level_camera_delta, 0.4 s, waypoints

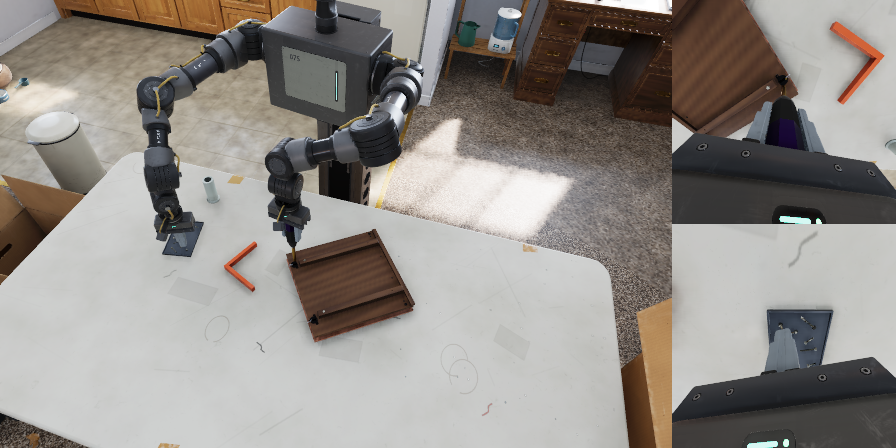R -486 1124 872, 0 100 0, -99 0 -13, 0. L -120 997 804, 0 100 0, -89 0 45, 34. Base. Camera 1166, 1 76 65, 100 -1 0

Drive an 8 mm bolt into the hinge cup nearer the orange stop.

R499509499500498500501 L501505500500500500467 B500500500
